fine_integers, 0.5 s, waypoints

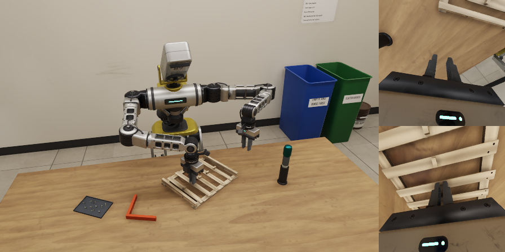R 431 30 33, 1 0 -100, 82 57 1, 7. L 329 332 122, 0 1 -100, -83 -55 0, 24. Base. Camera 1445 -112 931, -86 12 -50, 15 99 -4
43087,3026,3333,14561,27770,96,682,32901,33221,12206,-27609,14846,45,2382,0,0,0

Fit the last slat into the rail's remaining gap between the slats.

42889,3057,2733,14565,27767,97,0,32947,33108,12215,-27607,14845,46,2382,-13,0,-5
